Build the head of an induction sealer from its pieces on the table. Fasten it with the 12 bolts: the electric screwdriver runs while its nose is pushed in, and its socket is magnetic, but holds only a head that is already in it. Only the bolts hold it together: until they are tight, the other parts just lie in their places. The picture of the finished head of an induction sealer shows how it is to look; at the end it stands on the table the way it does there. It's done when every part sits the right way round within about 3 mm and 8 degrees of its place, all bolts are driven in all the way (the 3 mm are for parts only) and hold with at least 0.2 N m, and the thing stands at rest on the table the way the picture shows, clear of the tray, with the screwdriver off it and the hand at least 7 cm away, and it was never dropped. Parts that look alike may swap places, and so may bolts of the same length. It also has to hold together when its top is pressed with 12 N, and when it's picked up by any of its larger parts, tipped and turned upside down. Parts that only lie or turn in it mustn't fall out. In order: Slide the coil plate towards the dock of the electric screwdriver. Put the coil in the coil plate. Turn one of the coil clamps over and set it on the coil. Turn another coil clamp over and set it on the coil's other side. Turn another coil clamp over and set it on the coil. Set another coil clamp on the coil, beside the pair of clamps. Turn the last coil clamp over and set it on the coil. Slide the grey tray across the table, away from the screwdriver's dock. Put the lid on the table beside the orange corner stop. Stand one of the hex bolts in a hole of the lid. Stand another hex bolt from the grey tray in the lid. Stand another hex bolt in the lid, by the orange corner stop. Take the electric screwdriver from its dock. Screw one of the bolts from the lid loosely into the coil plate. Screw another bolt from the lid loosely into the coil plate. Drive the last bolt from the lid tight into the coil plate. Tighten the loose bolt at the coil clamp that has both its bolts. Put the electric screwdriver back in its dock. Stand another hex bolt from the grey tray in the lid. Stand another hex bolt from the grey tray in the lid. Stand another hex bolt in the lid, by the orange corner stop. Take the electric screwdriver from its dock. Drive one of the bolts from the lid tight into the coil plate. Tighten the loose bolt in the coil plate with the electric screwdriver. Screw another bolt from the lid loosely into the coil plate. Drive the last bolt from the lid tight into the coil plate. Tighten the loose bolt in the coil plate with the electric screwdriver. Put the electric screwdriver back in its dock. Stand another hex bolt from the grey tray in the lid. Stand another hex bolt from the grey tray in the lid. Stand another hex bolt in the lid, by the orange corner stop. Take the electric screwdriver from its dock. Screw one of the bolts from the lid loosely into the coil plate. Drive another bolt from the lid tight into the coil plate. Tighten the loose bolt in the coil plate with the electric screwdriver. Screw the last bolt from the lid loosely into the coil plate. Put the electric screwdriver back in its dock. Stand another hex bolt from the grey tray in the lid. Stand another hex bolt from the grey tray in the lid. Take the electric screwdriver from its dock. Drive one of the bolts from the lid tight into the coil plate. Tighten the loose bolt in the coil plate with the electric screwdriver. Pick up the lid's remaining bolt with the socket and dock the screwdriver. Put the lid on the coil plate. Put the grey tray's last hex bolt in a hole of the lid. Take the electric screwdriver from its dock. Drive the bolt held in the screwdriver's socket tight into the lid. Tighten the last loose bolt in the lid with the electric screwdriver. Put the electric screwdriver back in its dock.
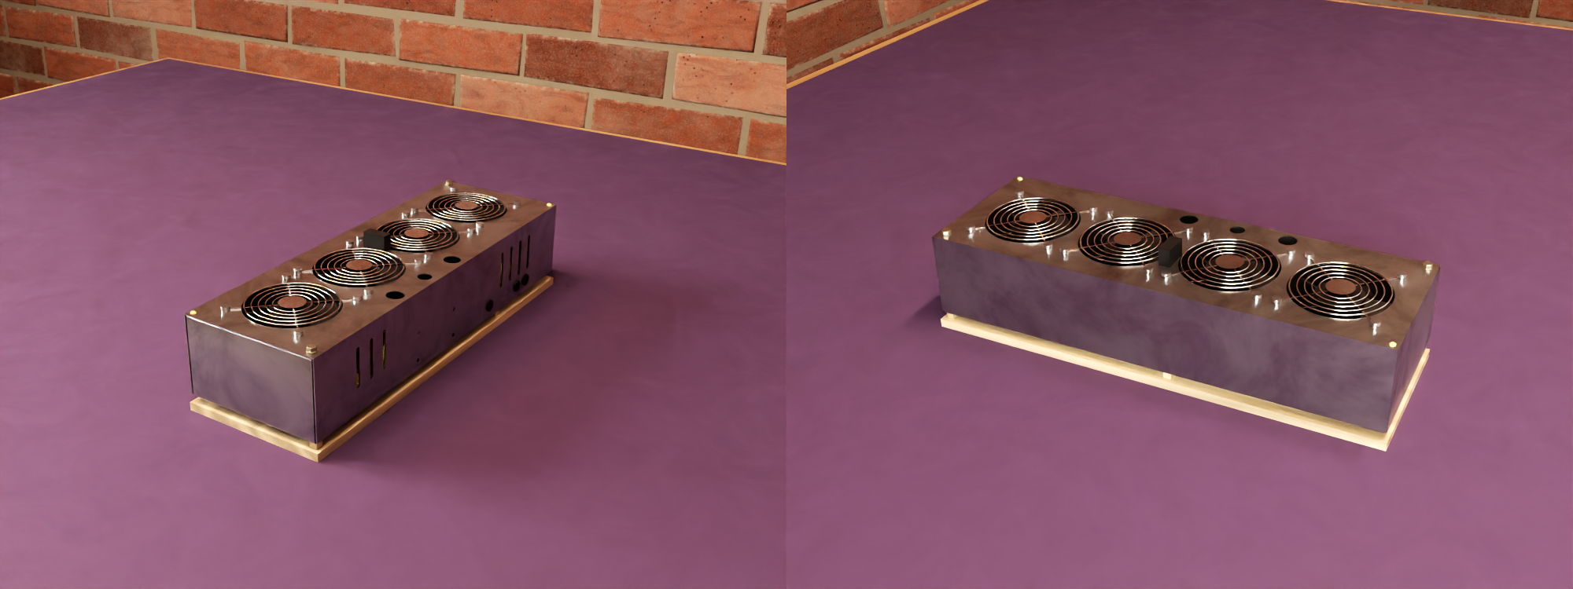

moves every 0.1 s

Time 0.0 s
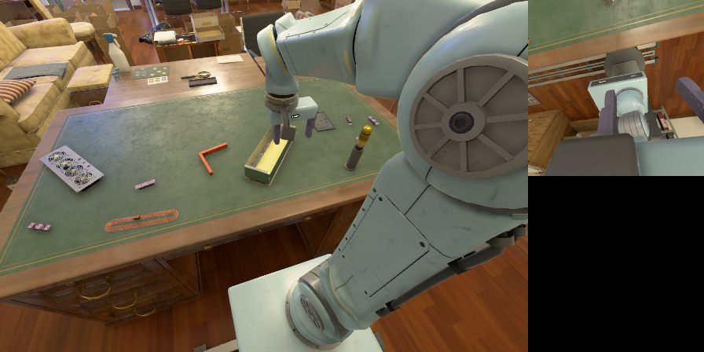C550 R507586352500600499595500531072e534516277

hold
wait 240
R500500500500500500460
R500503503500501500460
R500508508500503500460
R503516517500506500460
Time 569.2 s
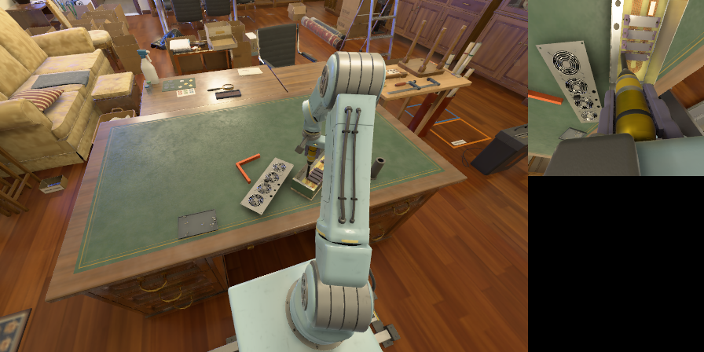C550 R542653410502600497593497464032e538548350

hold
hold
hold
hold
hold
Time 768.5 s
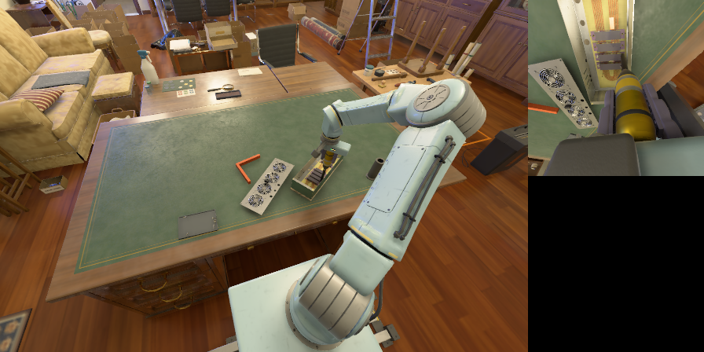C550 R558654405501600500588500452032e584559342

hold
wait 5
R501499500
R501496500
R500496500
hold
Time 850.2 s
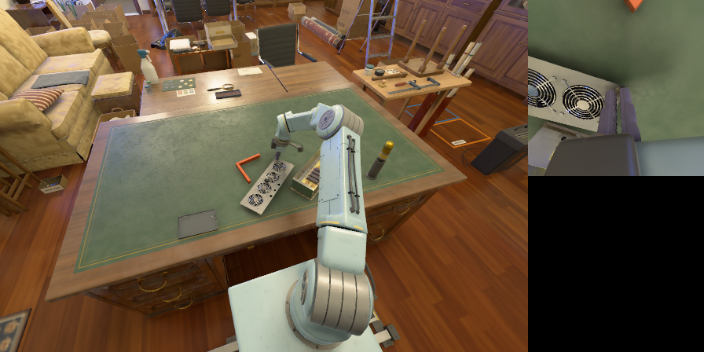C550 R512684436483599499499501600005e549591372

R501501501
R501501501500500500514
R501501501500500500506
hold
hold
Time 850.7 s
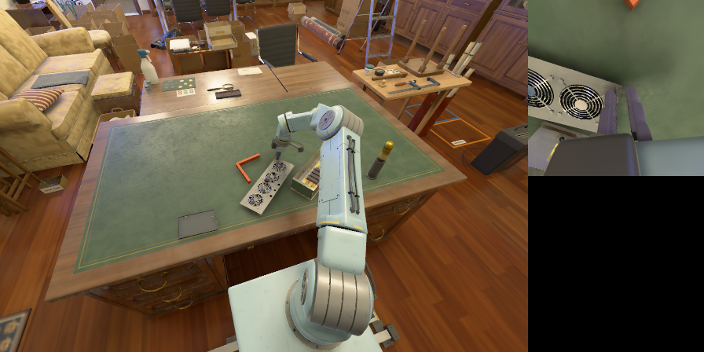C550 R513684436483599499499501600012e549591373

hold
hold
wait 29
R499500500
R499498499
R500495498
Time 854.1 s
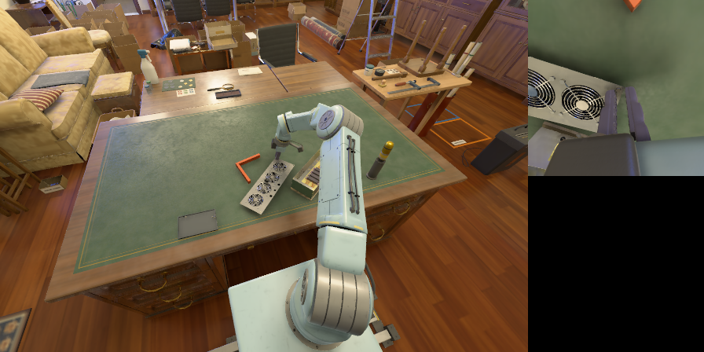C550 R512683436483599499499501600012e549591372

R500490498
R500487499e504493497
R501481500
R502473500
R501462500500500500532
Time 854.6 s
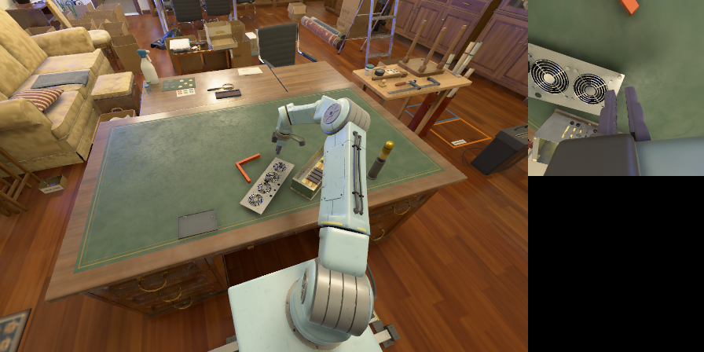C550 R513672435483599499499501600012e551585370

R499455500
R498450500
R498448500
R503450500500501500500
R511458498500503500500
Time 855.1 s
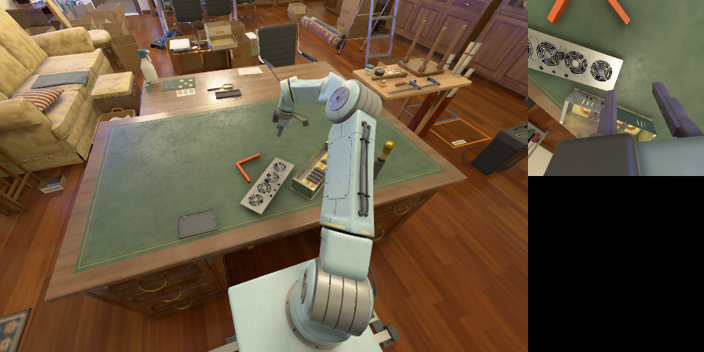C550 R513648435483599499499501600044e550570364

R524469495499507499500
R536482492499510498500
R545492490499513498500e524485484
R549496489499514498500
R552498489500515498500
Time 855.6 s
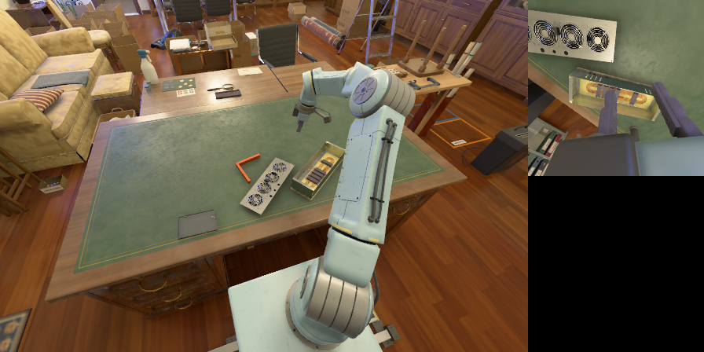C550 R535638431486599502522501598044e559560356

R552498490500515497500
R551498489499515497500
R550498488498515498500
R550498488499515498500
R550499489499515498500
